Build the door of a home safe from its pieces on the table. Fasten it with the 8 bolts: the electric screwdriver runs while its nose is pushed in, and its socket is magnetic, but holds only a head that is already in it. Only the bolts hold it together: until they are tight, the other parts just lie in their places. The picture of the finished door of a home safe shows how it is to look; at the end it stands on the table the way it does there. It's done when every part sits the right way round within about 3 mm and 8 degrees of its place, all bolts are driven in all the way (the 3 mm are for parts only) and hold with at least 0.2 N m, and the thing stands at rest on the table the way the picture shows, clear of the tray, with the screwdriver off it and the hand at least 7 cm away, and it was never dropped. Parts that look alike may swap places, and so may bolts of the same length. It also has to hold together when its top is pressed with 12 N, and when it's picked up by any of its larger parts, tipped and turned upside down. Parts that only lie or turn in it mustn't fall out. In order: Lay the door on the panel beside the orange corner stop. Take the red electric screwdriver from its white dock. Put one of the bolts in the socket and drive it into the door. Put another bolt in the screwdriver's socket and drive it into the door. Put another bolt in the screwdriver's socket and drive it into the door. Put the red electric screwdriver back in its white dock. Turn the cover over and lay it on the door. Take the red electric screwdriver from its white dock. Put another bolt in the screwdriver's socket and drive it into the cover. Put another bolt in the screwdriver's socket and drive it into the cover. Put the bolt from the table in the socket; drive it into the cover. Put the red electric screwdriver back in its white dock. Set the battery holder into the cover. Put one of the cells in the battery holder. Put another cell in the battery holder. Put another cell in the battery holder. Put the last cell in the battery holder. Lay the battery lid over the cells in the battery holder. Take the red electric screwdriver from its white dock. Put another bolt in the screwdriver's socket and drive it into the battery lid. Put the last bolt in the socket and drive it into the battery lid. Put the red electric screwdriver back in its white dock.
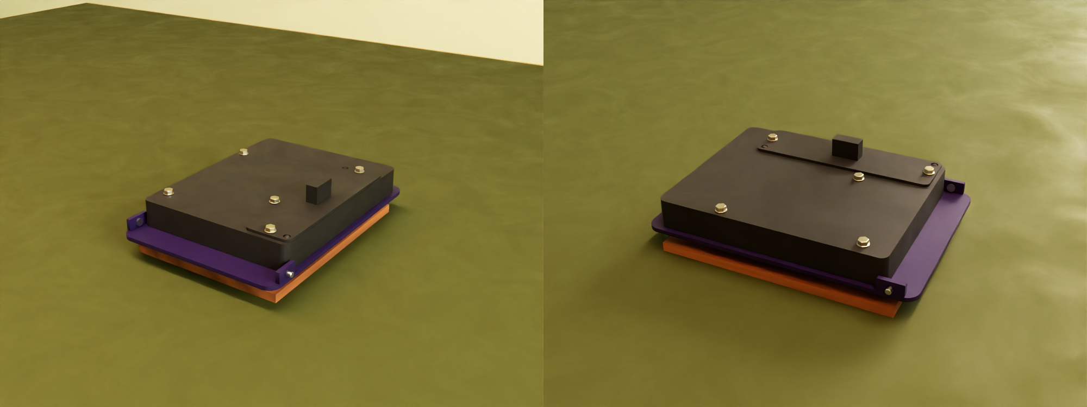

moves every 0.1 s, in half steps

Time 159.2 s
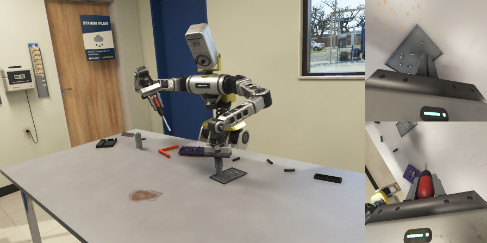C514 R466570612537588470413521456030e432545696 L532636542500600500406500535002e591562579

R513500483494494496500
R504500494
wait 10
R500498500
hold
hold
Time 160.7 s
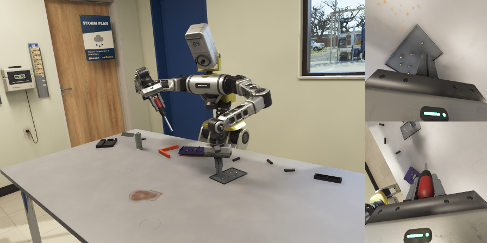C514 R467570610539586468414521453030e433546695 L532636542500600500406500535002e591562579

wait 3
R500500500502504498500 L496494504502498502500
R502502500504512496500 L490488510504494504500
R502504498508522494500e500492502 L479482527508484508500
R502506496514530489500 L466478544515472511500e504494500
R504508494517538485500 L451474560523460517500
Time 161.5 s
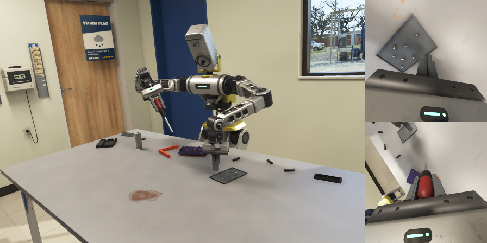C514 R467572610538587468410528468030e433545695 L527633548495600506403493524002e591561579

R506512492519544483500 L437472573529450521500
R506516492519546483500 L432474581535446520500
R506514492519546483500 L428472585539444520500
R508516492517538485500 L426472588543444518500e500506500
R510520490512530489500 L428472587545446514500
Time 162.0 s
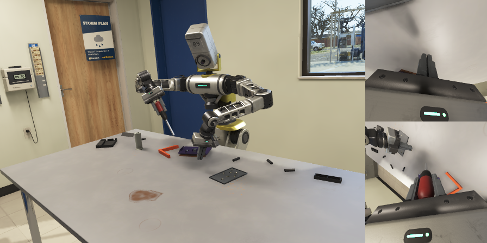C514 R469576607539587468411544510030e434546693 L509626569469591528407477470002e592562579

R510520492508518494500 L428470583549448512500
R508516496504508496500 L428470583551450510500
R506512496 L436472577548456508500
R506512496500502500500 L445474567542464506500
R504508496 L462482548532474504500
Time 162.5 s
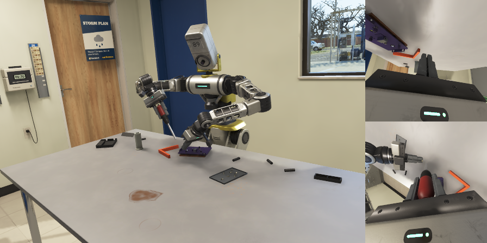C514 R471580606539587468413546520030e434548692 L491618589447572545431493428002e590566580

R504506496 L473488531520482503500
R502504498 L487494517510492502500
R502504500 L494498504504498502500
R502502500
hold
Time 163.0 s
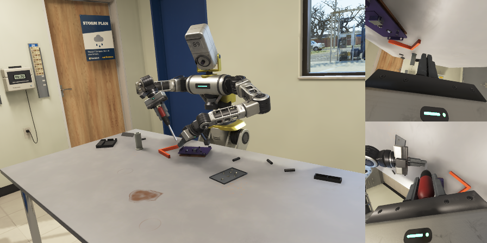C514 R472582605538587468413546520030e434548691 L488616594442566548437500423002e590568580

hold
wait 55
R500500500
R504504502
R508510504
R508510502
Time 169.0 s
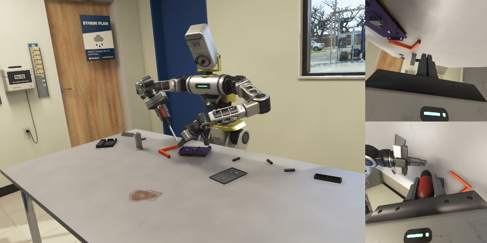C514 R473583605538587468413546520030e434549691 L488617594442566548437500423002e590568580

R504508498
R504506498
R504506498
hold
R502502500498498500500
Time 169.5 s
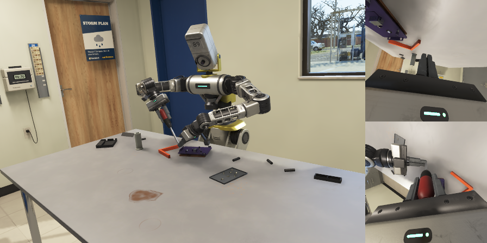C514 R474585605538587468413546520030e435550691 L488617593442566547437500423002e590568580

R500502500492482506500
R500500500485462513500e500500500
R500500498479454517500
R502500500477452519500
R500502500479450519500 L500500502
